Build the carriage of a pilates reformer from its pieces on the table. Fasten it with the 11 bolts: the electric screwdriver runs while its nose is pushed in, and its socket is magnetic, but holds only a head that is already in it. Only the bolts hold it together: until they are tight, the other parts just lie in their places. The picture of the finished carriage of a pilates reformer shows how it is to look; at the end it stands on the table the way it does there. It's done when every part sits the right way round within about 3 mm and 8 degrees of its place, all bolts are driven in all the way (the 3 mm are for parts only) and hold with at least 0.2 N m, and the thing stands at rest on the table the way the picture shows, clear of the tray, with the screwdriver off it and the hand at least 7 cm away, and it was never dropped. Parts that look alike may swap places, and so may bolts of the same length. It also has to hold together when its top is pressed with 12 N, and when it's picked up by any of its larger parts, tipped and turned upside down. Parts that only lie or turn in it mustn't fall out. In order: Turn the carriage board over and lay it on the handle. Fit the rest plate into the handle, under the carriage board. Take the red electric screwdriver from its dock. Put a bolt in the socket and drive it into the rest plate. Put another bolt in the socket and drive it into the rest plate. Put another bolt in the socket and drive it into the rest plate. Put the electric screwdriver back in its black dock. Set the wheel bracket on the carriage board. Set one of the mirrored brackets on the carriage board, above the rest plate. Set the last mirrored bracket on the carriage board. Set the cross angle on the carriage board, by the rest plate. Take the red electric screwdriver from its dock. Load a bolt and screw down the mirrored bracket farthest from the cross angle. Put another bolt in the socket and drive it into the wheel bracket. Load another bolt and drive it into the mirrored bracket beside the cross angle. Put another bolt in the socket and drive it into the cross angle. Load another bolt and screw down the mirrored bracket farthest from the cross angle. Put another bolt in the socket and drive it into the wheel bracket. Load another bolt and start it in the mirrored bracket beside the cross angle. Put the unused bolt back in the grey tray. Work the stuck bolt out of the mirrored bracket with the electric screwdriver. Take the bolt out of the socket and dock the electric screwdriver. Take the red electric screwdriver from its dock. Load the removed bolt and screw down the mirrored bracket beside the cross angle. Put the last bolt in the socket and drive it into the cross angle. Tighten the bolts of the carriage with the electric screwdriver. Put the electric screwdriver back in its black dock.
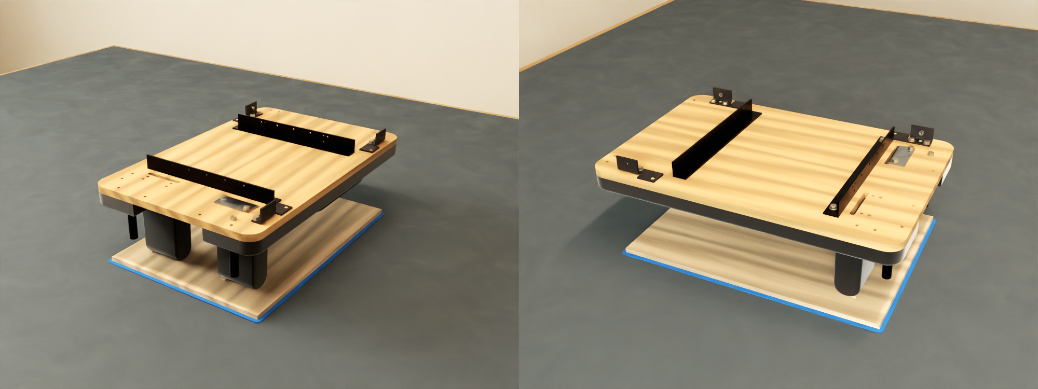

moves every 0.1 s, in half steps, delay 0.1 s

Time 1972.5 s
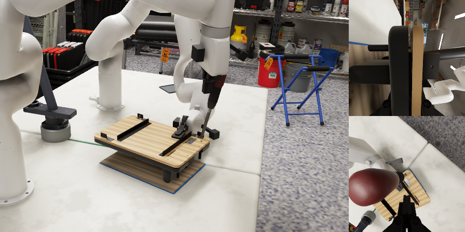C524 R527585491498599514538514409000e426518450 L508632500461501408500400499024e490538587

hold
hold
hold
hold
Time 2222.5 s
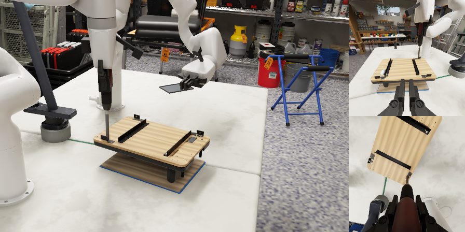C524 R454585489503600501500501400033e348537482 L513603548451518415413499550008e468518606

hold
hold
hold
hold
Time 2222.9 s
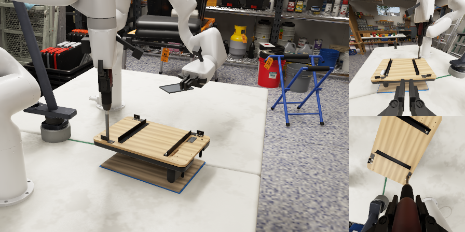C524 R454585489503600501500501400033e348537482 L513603548451518415413499550008e468518606

hold
R499498502501500503500
hold
hold
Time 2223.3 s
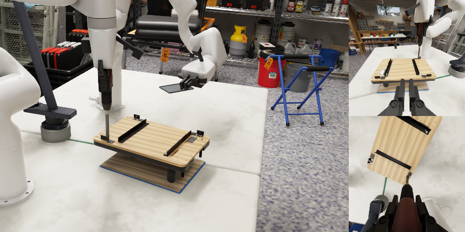C524 R454585490503600501500501400033e348537482 L513603548451518415413499550008e468518606

R498498499
hold
hold
hold
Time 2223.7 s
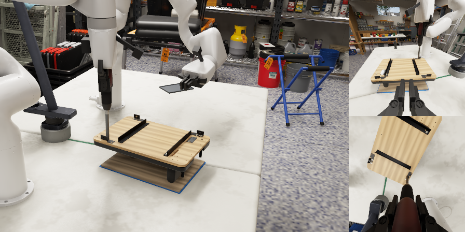C524 R454585489503600501500501400033e348537482 L513603548451518415413499550008e468518606

hold
hold
hold
hold
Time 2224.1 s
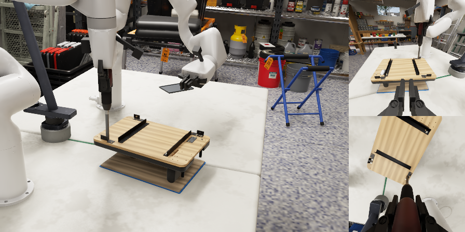C524 R454585489503600501500501400033e348537482 L513603548451518415413499550008e468518606

hold
hold
hold
hold
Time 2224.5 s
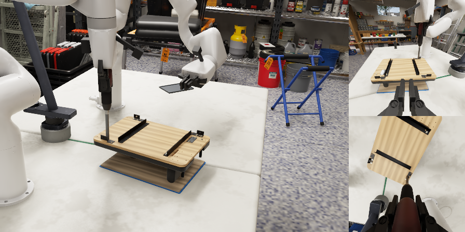C524 R454585489503600501500501400033e348537482 L513603548451518415413499550008e468518606

hold
hold
hold
hold
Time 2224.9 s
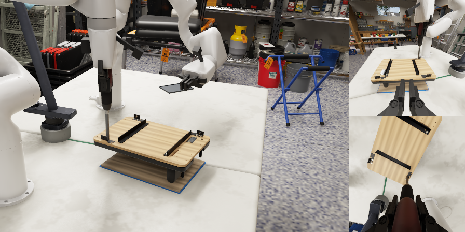C524 R454585489503600501500501400033e348537482 L513603548451518415413499550008e468518606

hold
hold
hold
hold
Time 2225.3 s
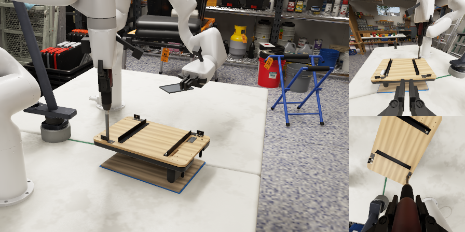C524 R454585489503600501500501400033e348537482 L513603548451518415413499550008e468518606

hold
hold
hold
hold
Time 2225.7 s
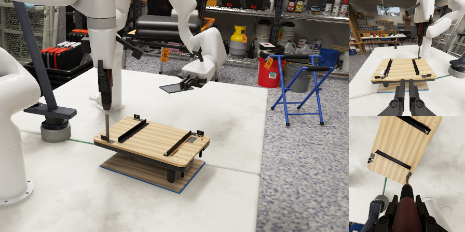C524 R454585489503600501500501400033e348537482 L513603548451518415413499550008e468518606

hold
hold
hold
hold
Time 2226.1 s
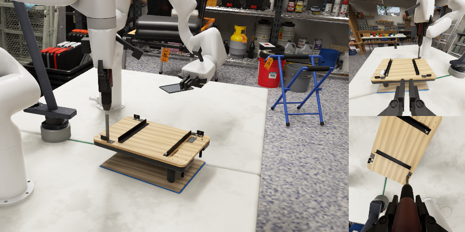C524 R454585489503600501500501400033e348537482 L513603548451518415413499550008e468518606

hold
hold
hold
hold
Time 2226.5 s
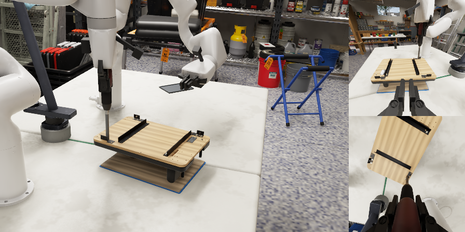C524 R454585489503600501500501400033e348537482 L513603548451518415413499550008e468518606

hold
hold
hold
hold
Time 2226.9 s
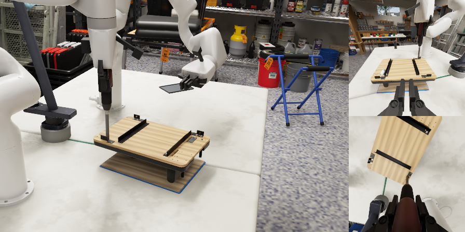C524 R454585489503600501500501400033e348537482 L513603548451518415413499550008e468518606

hold
hold
hold
hold
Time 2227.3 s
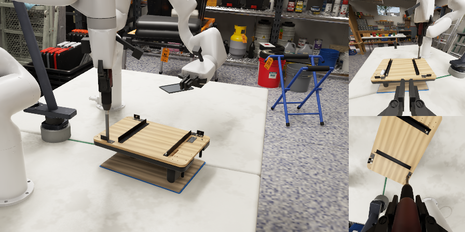C524 R454585489503600501500501400033e348537482 L513603548451518415413499550008e468518606

hold
hold
hold
hold
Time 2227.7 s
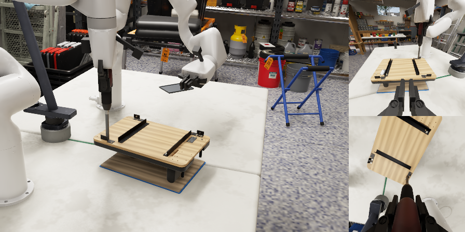C524 R454585489503600501500501400033e348537482 L513603548451518415413499550008e468518606

hold
hold
hold
hold
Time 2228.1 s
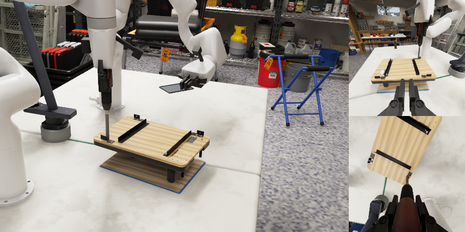C524 R454585489503600501500501400033e348537482 L513603548451518415413499550008e468518606

hold
hold
hold
hold
